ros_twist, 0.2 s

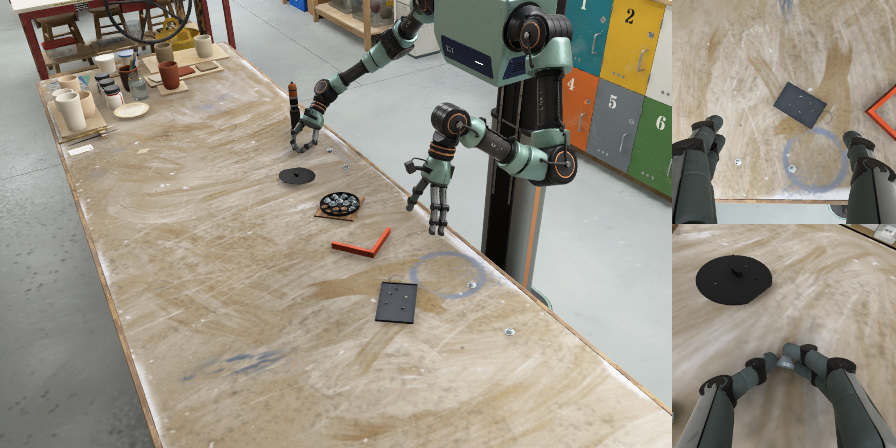R 439 -543 25, 69 33 -65, 58 -78 22, 11, tips 0 -16 146, 12 7 146, -12 18 147. L 502 358 257, 36 10 -93, -14 -98 -16, 126, tips 0 75 145, 12 -74 147, -12 -74 147. Base. Camera 1210 1394 1108, -35 -75 -57, -89 46 -6

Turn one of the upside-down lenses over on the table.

right_twist: {linear: {x: -0.003, y: -0.007, z: -0.011}, angular: {x: 0.22, y: -0.54, z: -0.01}}
right_gripper: {position: 0.008}
right_thumb: {thumb_x: 0.000, thumb_y: 0.000, thumb_z: 0.000}
right_index: {index_x: 0.000, index_y: 0.000, index_z: 0.000}
right_middle: {middle_x: 0.000, middle_y: 0.000, middle_z: 0.000}
left_twist: {linear: {x: 0.000, y: 0.000, z: 0.000}, angular: {x: 0.00, y: 0.00, z: 0.00}}
left_gripper: {position: 0.126}
left_thumb: {thumb_x: 0.000, thumb_y: 0.000, thumb_z: 0.000}
left_index: {index_x: 0.000, index_y: 0.000, index_z: 0.000}
left_middle: {middle_x: 0.000, middle_y: 0.000, middle_z: 0.000}
cmd_vel: {linear: {x: 0.000, y: 0.000}, angular: {z: 0.00}}
